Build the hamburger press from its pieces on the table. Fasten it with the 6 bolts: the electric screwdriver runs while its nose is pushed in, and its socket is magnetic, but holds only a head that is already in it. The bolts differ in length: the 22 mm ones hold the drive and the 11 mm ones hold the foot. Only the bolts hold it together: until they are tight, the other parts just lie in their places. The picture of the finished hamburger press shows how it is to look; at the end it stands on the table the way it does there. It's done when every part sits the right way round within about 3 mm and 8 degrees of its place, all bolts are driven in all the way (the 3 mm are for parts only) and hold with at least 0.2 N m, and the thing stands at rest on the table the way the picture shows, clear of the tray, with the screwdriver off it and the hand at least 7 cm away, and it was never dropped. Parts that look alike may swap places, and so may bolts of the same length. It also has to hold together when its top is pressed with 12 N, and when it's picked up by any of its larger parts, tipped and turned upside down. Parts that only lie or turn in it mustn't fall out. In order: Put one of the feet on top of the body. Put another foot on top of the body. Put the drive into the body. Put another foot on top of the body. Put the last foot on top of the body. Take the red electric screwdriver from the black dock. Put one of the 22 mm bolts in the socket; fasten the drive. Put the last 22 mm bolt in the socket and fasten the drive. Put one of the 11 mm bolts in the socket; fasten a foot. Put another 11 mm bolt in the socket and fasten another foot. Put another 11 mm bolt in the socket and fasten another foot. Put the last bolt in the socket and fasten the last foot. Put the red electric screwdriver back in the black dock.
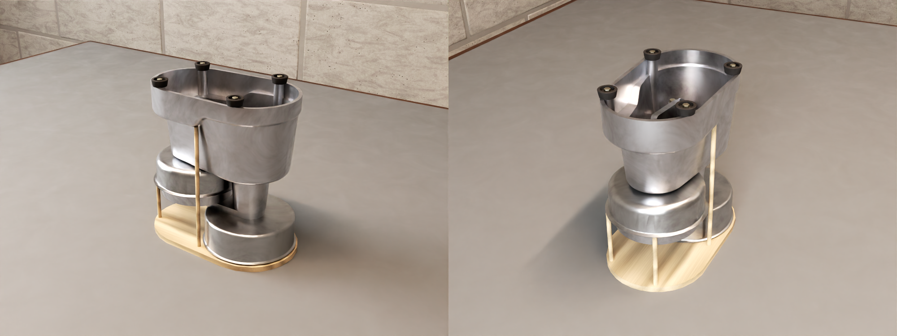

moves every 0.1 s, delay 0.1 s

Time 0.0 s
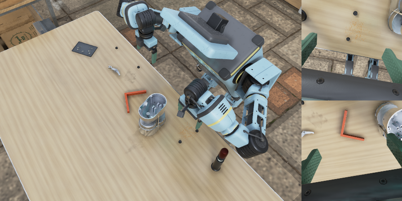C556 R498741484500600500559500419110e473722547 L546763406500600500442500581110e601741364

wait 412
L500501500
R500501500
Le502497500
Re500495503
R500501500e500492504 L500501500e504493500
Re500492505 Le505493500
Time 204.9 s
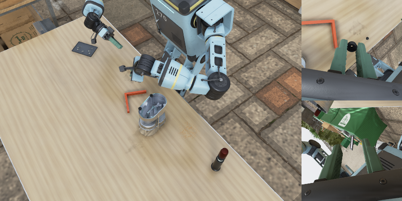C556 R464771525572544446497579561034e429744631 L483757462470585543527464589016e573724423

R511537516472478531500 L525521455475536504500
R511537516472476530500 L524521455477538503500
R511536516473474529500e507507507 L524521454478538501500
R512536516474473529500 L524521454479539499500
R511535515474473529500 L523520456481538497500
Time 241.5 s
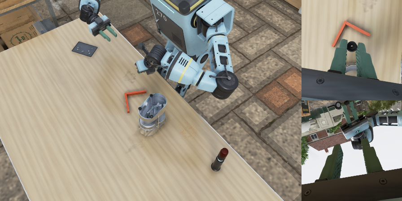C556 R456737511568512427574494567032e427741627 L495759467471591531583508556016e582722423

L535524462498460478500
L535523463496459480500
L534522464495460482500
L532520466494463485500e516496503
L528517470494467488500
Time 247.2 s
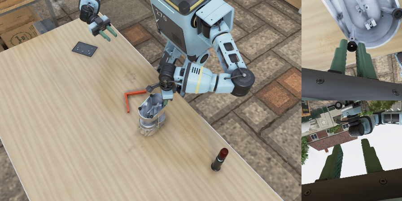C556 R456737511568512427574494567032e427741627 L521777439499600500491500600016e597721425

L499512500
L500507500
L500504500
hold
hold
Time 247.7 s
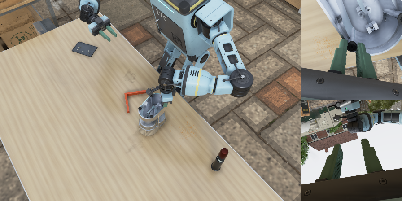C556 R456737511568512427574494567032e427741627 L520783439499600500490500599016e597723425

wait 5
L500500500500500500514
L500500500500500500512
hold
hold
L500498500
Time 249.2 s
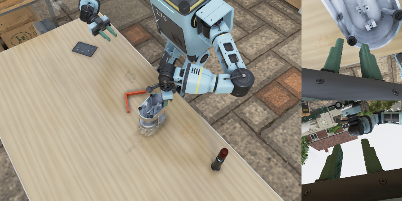C556 R456737511568512427574494567032e427741627 L520776439499600500490500599028e597721425

L500494500
hold
hold
hold
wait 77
L500500500500500500532
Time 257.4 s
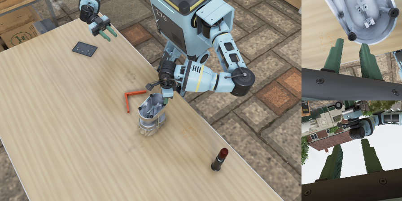C556 R456737511568512427574494567032e427741627 L520773439499600500490500599028e597720425

L504500496500499500500
L510500490500498500500
L521500480500495500500
L531500470500493500500
L535499465500492500500
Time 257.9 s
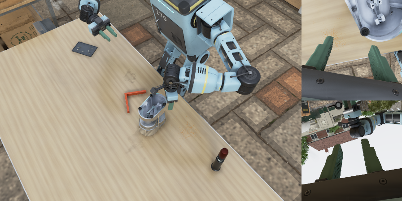C556 R456737511568512427574494567032e427741627 L529773430499600500483500599060e607718428

L536499464500492500500
L537499464500492499500
L537499464500492499500
L537499464500491500500
L537499464500491500500
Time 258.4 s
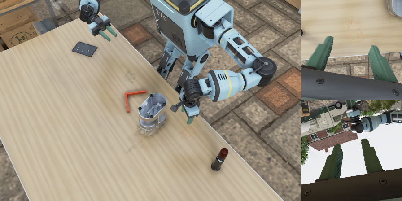C556 R456737511568512427574494567032e427741627 L549772410499600500467500595060e622714435

L538499463499492500500
L537499463499492500500
L537500464500492500500
L537500464500491499500e505501504
Re499497500 L536499465500491499500
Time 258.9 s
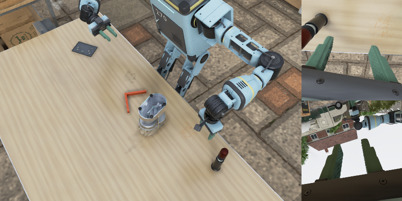C556 R456737511568512427574494567032e426742627 L569772389500600500453500588060e628711439

L535499465500492500500
L531498468499493500500
L526503475500494499500
L517500483499496499500
L509500491
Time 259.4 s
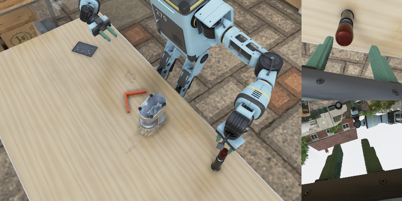C556 R456737511568512427574494567032e426741627 L584772374500600500442500582060e626712438

L503500496
L501500499500499500500
hold
L500500500500500500500
hold
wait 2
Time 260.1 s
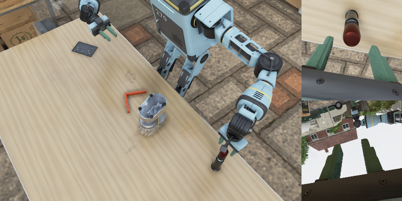C556 R456737511568512427574494567032e426741627 L585772373500600500442500581060e626712438

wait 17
L500501500
L500508501
L501516501
L501522501
L500525500
L500525500
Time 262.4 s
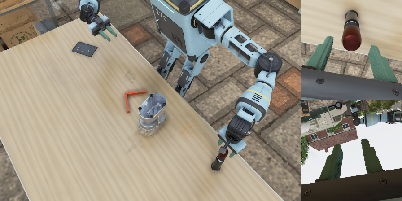C556 R456737511568512427574494567032e426741627 L585779373500600500442500581060e625713438

L500521500
L500519501
L500518500
L500513500
L500506500
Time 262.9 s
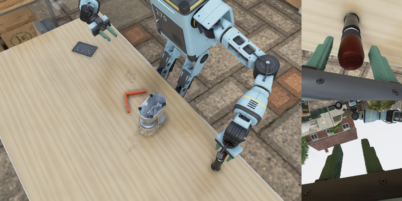C556 R456737511568512427574494567032e426741627 L585790373500600500442500581060e624714437

L500501500
hold
L500500500500500500460
L500500500500500500460
L500500500500500500460
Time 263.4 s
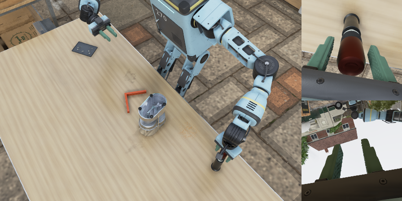C556 R456737511568512427574494567032e426741627 L585791373500600500442500581051e624714437

L500500500500500500460
L500500501500500500490
L500500500500500500490
L500500500500500500490
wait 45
R499501501500500502538 L500497500
R495504505499499506500 L500490500
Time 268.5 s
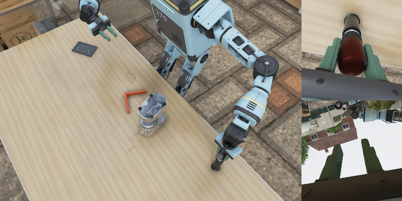C556 R456737511568512427574494567032e426741627 L585791373500600500442500581037e624714437

R488508511497498514500 L500480500
R477515519495495525500 L500469501
R469520526494492534500 L499463501
R464523530493488538500 L500463500
R462524532494485539500 L500464500
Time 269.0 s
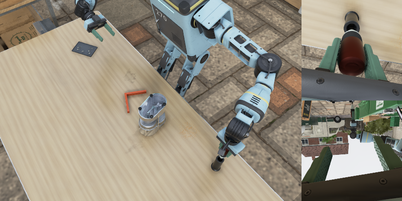C556 R445745520564536432562530573070e426735633 L585777373500600499442500581037e626711438

R461525532495482539500 L500464500
R461524532496479539500 L500464500
R461524533497476537500 L500463500
R460523533498474536500 L499463500
R459523533500471534500 L499463500
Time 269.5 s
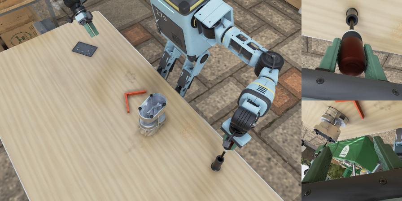C556 R423758539547573450495559581070e427730637 L586757373500600500442500581037e626710438

R460523532503470531500 L498464501
R461522532505468529500 L493466505
R461521533506466527500 L484472512
R461521534508465525500 L472483522
R462520533509466522500e499494501 L462492530
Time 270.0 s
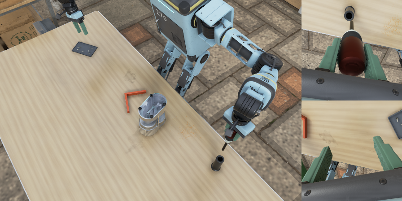C556 R401770557521595477424531557070e426728637 L580740377500600499442501581037e623710436

R468518528510470518500 L459497533
R474513522509476514500 L459498532
R482509515507483509500 L458499532
R489505509505490505500 L458499532
L457498532
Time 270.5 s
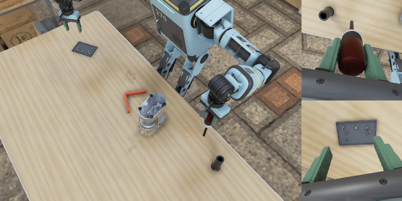C556 R387777570501600498402502519070e426726637 L558739395500600499442501581037e618712433

R499501501500499501500 L458497532e478502488
L458498532
R500500500500500500500 L459497533
L459499533
L459497532e466502488
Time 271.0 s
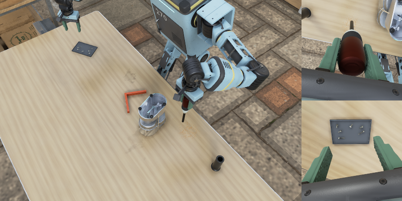C556 R387778570500600500401500516070e426726637 L536738413500600499442501581037e603714427

L459497533e465496490
R500500501 L459497533e465490492
L458496532e465483494
L459499531e464481496
L459497531e462483498
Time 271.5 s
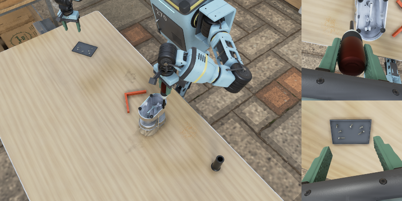C556 R387778570500600500401500516070e426726637 L514737431500600500442501581037e583708423

L459496532e460482500
L459498532e458484503
L459497532
L459496532
L460500532
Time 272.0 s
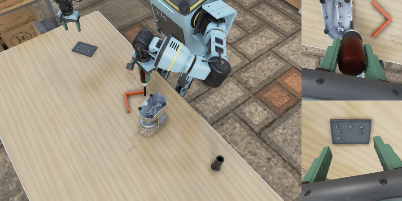C556 R386777570500600499401500516070e426726637 L491736449500600500442500581037e559701426

L459497533e455492514
L459497532
L460497532
L460497532
L462497530e462493524
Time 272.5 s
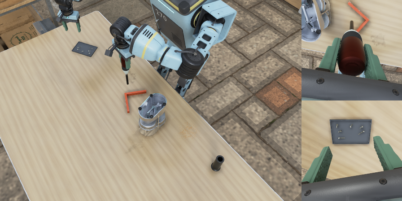C556 R387778570500600499401500516070e426726637 L471735465500600500442500581037e539699434

L467498526
L475498520
L484498512
L493499505
L498499501
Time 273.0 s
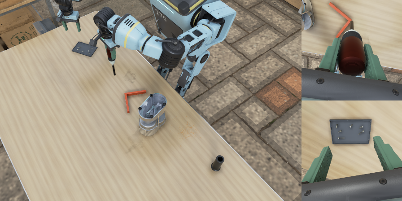C556 R386777571500600499401500516070e426727637 L455735478500600500442500581037e523696445

hold
hold
hold
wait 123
R501501500500499500460
R503506502500494500460
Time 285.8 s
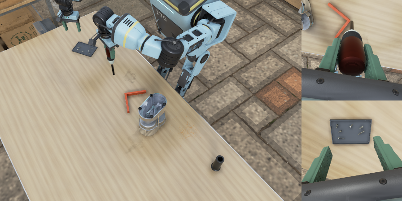C556 R387778570500600499401500516068e426727637 L455735479500600500442500581037e522697445

R505515505500487500460
R509527509500477500460
R514537512500468500471
R515543514500462500500
R516546514500460500500
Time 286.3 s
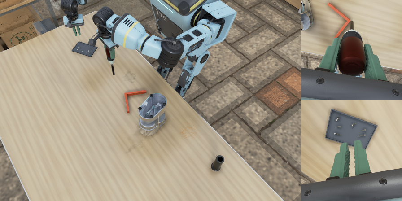C556 R392794575500600500405500468010e429731643 L455735479500600500442500581037e522697445

R516547514500459500500
R515545514500461500500
R513540513500466500500e505505506
R511533511500471500500
R507522507500479500500
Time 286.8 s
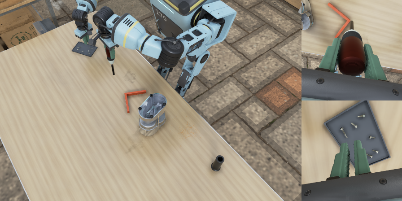C556 R400817582500600500447500415010e432735647 L455734479500600500442500581037e522696446

R506515505500487500500
R503507502500493500500
hold
hold
R500500500
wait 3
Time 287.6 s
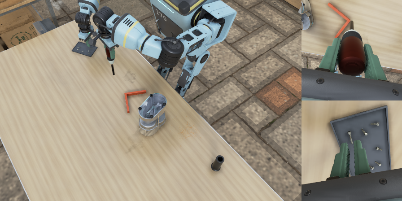C556 R401821584500600500459500409010e433736647 L455735479500600500442500581037e522696446

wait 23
R501504500
R501512500
R501516500
R501515501
R501511501499500500500
R500506500
